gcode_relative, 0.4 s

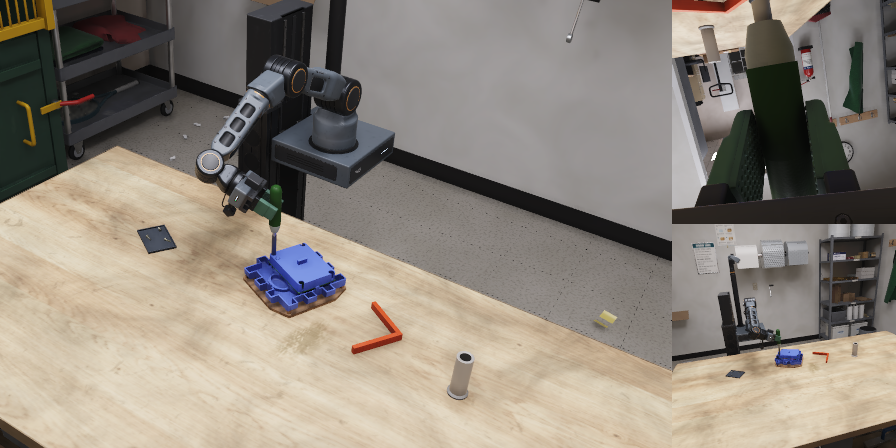R 211 -542 963, 88 24 -42, -26 97 0, 30. Base. Camera 1100 -1837 1964, -40 73 -55, 85 52 8

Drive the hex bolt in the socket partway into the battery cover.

G91 G1 X0.4 Y0.7 Z2.7 A0.1 B0.5 C1.0 S0.0
